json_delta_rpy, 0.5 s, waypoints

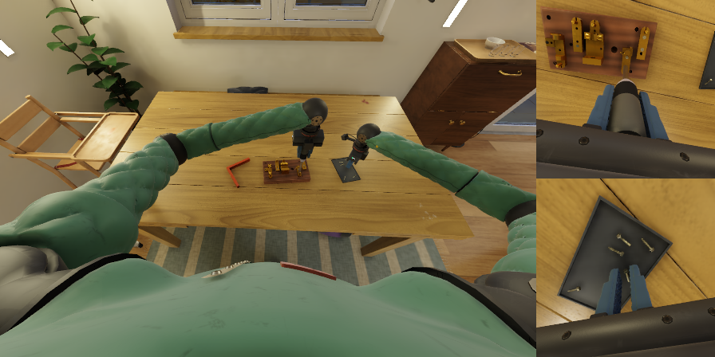R 707 -392 24, 0 0 -100, 85 -53 -1, 12. L 631 -128 181, 0 -1 -100, 0 -100 1, 31. Camera 133 -2 762, 54 3 -84, 4 -100 0

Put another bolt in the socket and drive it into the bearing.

{"right": {"position": {"x": 0.6, "y": 0.0, "z": -11.0}}, "left": {"position": {"x": -1.0, "y": -0.1, "z": -4.5}, "rotation": {"roll": 0.2, "pitch": 0.1, "yaw": 0.1}, "grip": 0.19}}
